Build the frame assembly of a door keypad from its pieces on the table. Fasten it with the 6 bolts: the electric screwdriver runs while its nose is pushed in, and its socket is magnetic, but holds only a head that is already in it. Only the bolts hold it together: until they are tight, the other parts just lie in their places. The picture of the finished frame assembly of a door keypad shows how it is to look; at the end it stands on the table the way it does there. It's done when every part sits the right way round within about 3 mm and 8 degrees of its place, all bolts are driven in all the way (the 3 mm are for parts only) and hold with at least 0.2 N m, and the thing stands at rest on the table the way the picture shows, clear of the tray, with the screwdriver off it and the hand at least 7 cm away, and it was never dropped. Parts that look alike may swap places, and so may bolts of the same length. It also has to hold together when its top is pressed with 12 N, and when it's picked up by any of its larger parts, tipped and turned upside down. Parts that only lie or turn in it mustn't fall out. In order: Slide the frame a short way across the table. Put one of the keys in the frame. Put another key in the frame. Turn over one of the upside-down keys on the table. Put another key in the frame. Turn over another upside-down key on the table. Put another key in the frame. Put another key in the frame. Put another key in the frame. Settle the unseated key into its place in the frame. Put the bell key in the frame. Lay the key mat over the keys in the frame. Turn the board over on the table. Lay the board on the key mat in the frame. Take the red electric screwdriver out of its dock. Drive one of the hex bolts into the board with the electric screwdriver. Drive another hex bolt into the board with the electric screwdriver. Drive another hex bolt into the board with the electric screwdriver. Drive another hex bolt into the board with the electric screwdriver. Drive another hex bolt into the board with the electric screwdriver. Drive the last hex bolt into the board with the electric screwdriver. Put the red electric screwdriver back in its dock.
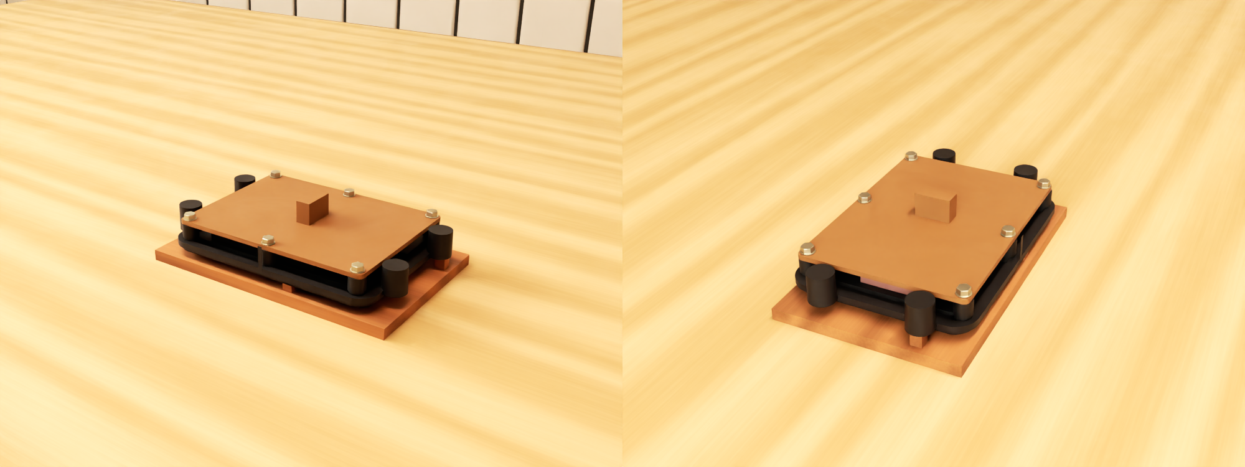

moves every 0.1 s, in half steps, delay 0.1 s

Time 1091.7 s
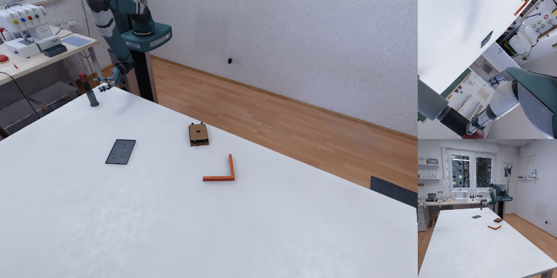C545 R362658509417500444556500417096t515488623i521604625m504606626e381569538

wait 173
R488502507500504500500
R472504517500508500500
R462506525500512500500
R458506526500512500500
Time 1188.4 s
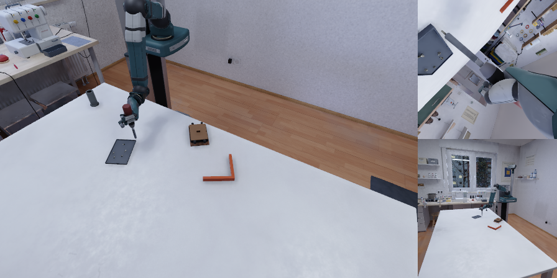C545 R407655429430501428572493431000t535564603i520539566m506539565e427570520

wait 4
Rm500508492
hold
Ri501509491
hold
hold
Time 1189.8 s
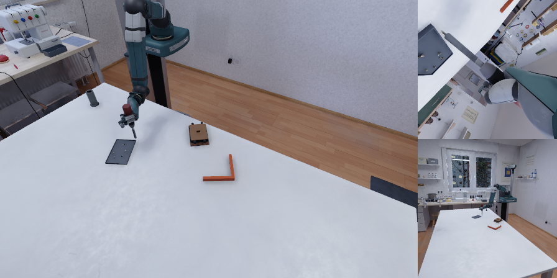C545 R407655429430501428572493431000t535564603i520539566m505539565e427570520

hold
hold
hold
Rm500508493
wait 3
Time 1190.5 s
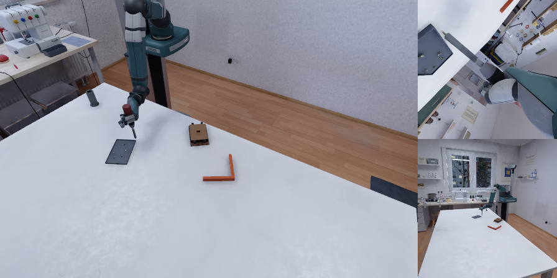C545 R407655429430501428572493431000t535564603i520539566m505539565e427570520

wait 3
Ri502508491
Rm501508493
hold
hold
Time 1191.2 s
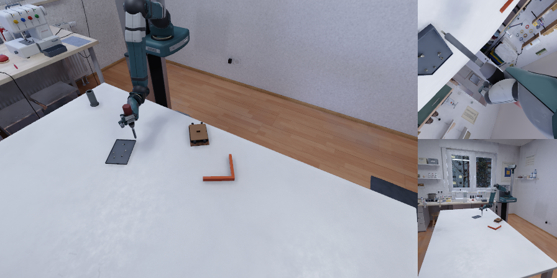C545 R407655429430501428572493431000t535564603i520539566m505539565e427570520

hold
hold
hold
Ri501509491
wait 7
Rm500508493
hold
hold
hold
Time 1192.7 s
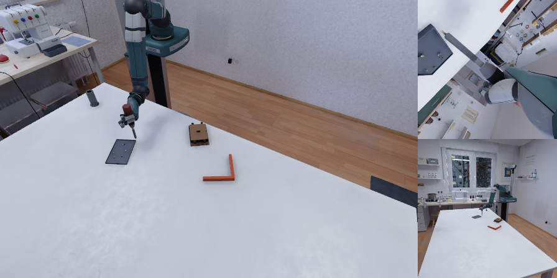C545 R407655429430501428572493431000t535564603i520539566m505539565e427570520

hold
hold
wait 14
Ri501508491
hold
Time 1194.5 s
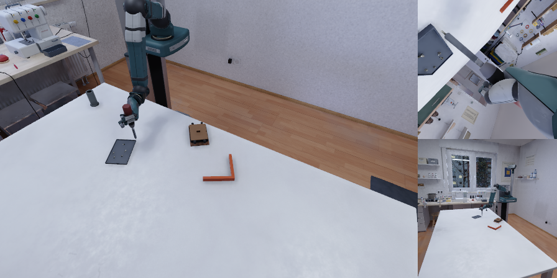C545 R407655429430501428572493431000t535564603i520539566m505539565e427570520

R504494501
R513484502502498499500
R530476507502494499500
R557482512500490500500
R577490515499486498500
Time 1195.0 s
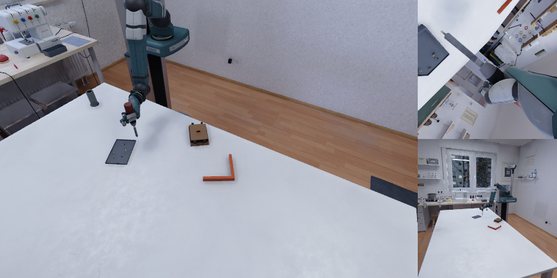C545 R411652430432502427573494432000t535564603i520539566m505539565e429567521

R588494520499484498500
R592492527500484500500
R594492533502484499500
R595494535502482499500
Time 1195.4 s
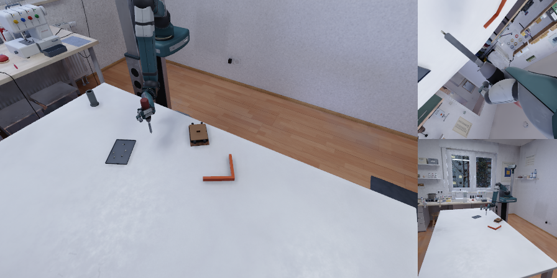C545 R429651434440501420580493440000t535564603i520539566m505539565e437564522

R594492539500482500500
R593490542499482498500
R594492544499482498500
R592492544500482500500
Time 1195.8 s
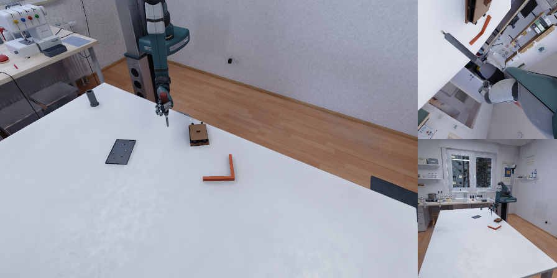C545 R450649442451502413587493451000t535564603i520539566m505539565e447560524

R589490548500482500500
R585488551500482500500
R582488552502482499500
R573490551502484499500
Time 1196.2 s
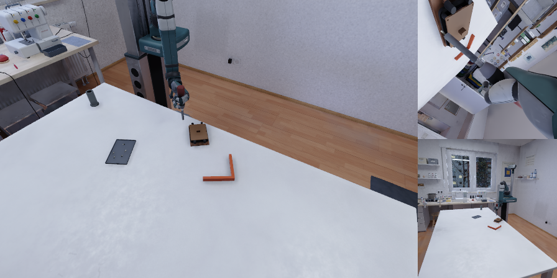C545 R469647452464501407593493464000t535564603i520539566m505539565e456557528

R555494542500486500500
R538496529499490498500
R518498515
R506498504m500508492
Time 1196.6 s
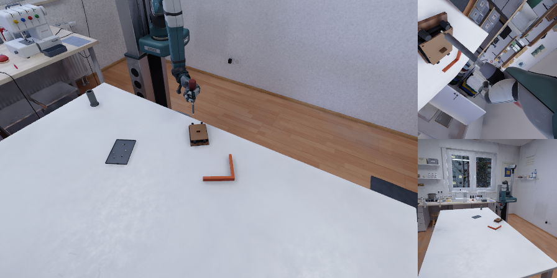C545 R482646461473502404596493473000t535564603i520539566m505539565e463555532

hold
hold
hold
hold
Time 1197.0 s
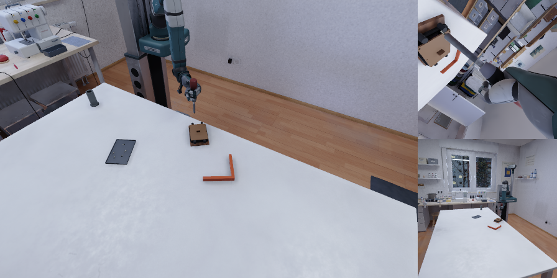C545 R482646462474502403596492474000t535564603i520538566m505539565e463555532

hold
Rm501508493
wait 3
Ri502509491
hold
hold
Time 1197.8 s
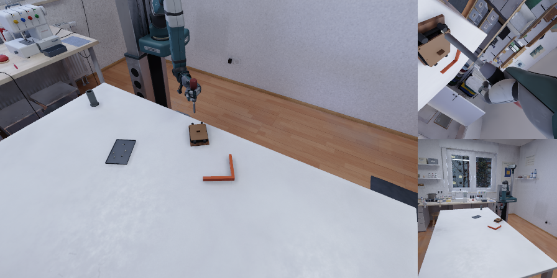C545 R482646462474501403596492474000t535564603i520539566m506539565e463555532

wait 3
Rm500508493
hold
Ri501509492
hold
hold
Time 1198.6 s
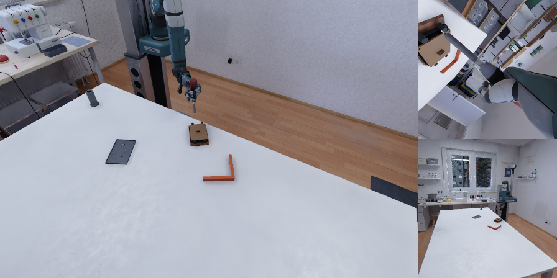C545 R482646462474501403596492474000t535564603i520539566m505539565e463555532

hold
hold
hold
hold
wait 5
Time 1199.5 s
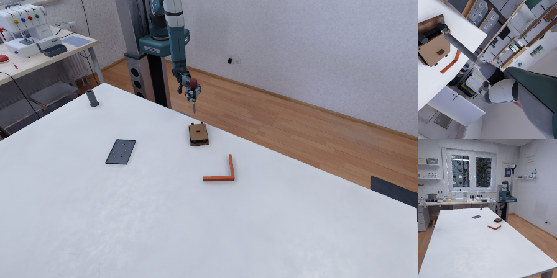C545 R482646462474501403596492474000t535564603i520539566m505539565e463555532

hold
hold
hold
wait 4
Ri501509491
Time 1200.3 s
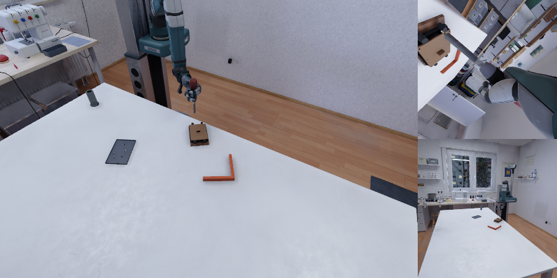C545 R482646462474501403596492474000t535564603i520539566m505539565e463555532

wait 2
R494500487503502501500
R487504469503504501500
R480506454502506499500
R475506452502508499500
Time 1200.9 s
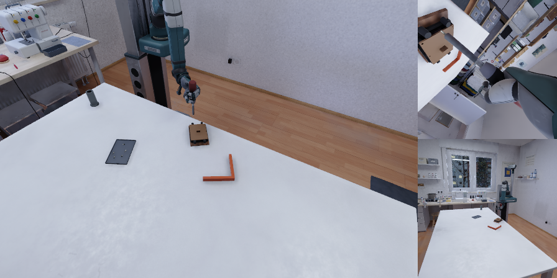C545 R480646457472502404596493472000t535564603i520539566m505539565e462556531

R477508457502506499500
R482512466502506499500
R491516480
R497518492
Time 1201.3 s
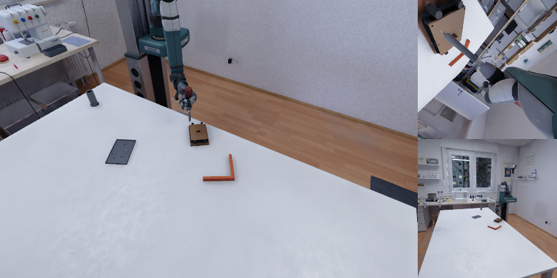C545 R476649448467502406594493467000t535564603i520539566m505539565e459559528

R499514498
hold
Ri502508491
hold
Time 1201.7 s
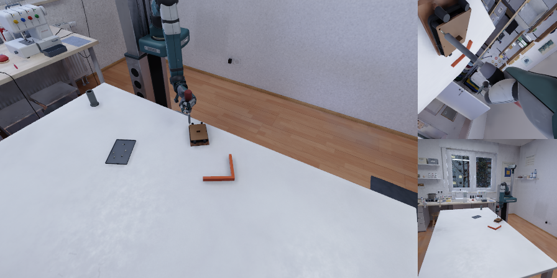C545 R476651448467502406594493467000t535564603i520539566m505539565e459562526

Rm500509494
hold
hold
Rm500508493
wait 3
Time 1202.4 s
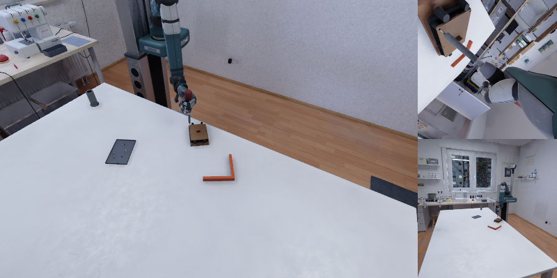C545 R476651448467502406594493467000t535564603i520539566m505539565e459562526

hold
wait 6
Rm501508492
Ri501509491
hold
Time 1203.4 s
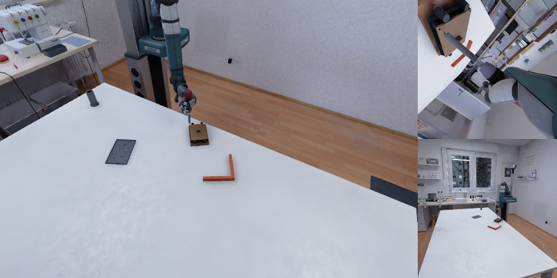C545 R476651448467502406594493467000t535564603i520539566m505539565e459562526

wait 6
Rm500508493
hold
hold
R500500500
R500502500499500498500
R501504497
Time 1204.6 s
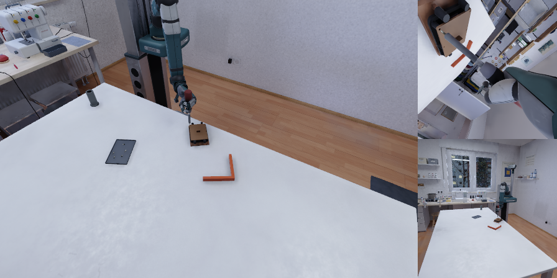C545 R476651448467502406594493467000t535564603i520539566m505539565e459562526

R501504497
R500502500
R500504500
R500504500
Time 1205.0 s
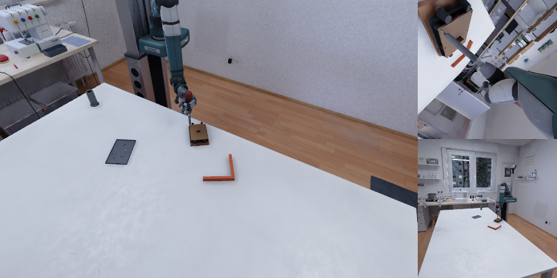C545 R476652448467502406594492467000t535564603i520539566m505539565e460563526

R500502500
hold
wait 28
R503500501
hold
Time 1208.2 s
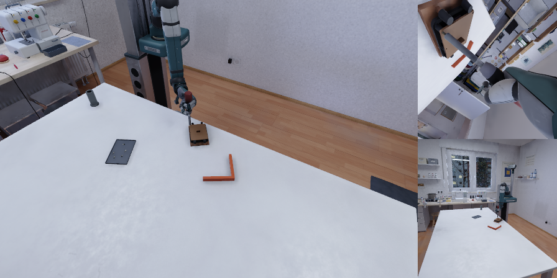C545 R476653448467502406594492467000t535564603i520539566m505539565e460564525

R500502500i502509492
R500504500
hold
hold
hold
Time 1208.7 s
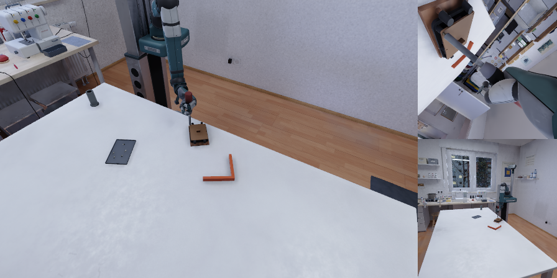C545 R476654448467502406594492467000t535564603i520539566m505539565e460564525

Rm501508493
hold
hold
hold
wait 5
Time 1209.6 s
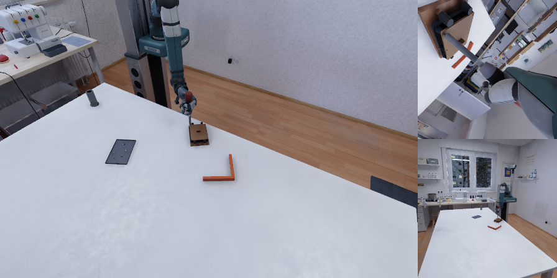C545 R476654448467502406594492467000t535564603i520539566m506539565e460564525

Rm500508493
Ri501508491
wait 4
R500502500
hold
hold
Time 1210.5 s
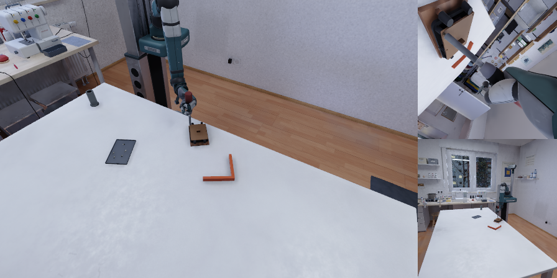C545 R476654448467502406594492467000t535564603i520539566m505539565e460564525

hold
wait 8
R500498500
R500496500
hold
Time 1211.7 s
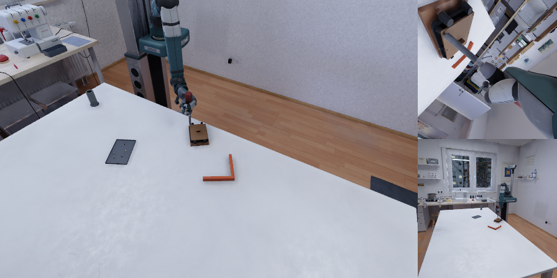C545 R476654448467503406594492467000t535564603i520539566m505539565e460564525

hold
R500500500
R500502500500500500500
R500502500
R500504500
